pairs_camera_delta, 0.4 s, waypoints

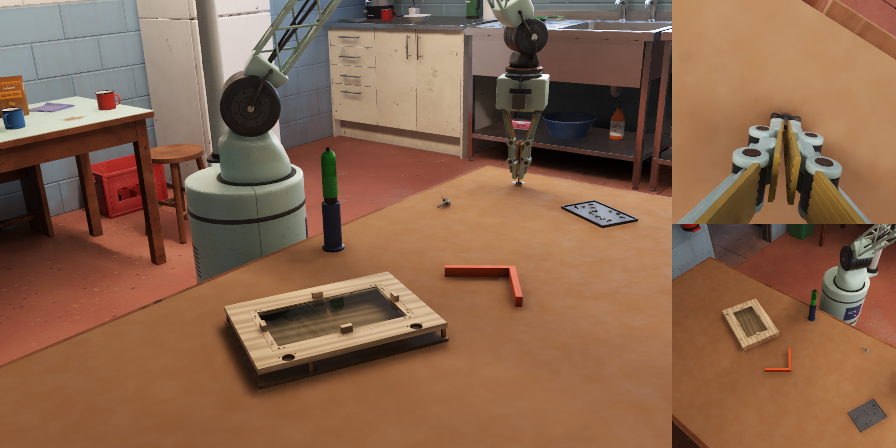R 474 -141 1819, 4 94 34, 93 9 -37, 3. Base. Camera 574, -5 -94 -35

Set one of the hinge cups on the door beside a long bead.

position x=-14 y=-12 z=-36 rotation rx=+0.3 ry=-1.4 rz=-0.7 grip=-3 | base forward=+0 left=+0 turn_left=+0.0
